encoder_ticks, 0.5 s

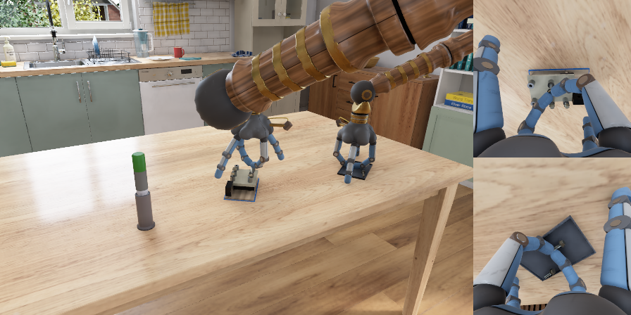R joints 70 78 -123 106 67 -63 -156, 550 -409 3, 0 0 -100, -93 -36 0, 0, tips 0 -9 162, 136 0 166, 0 9 162, -134 0 167. L joints 16 61 -83 77 60 -89 50, 714 -33 74, 0 0 -100, -99 17 0, 2, tips 0 10 162, 127 0 172, 0 -11 163, -127 0 172. Torso joints 384. Base. Camera 19 726 524, 66 -65 -38, -70 -71 0
2842,2939,654,3254,2813,1331,273,0,0,-9,162,136,0,166,0,9,162,-134,0,167,2226,2738,1100,2920,2730,1037,2614,2,0,10,162,127,0,172,0,-11,163,-127,0,172,384,0,0,2048

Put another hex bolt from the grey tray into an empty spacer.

2843,2939,654,3255,2814,1330,272,0,0,-7,160,133,0,168,0,5,158,-128,0,171,2225,2732,1098,2914,2724,1044,2611,0,0,8,161,127,0,172,0,-7,160,-127,0,172,383,0,0,2048
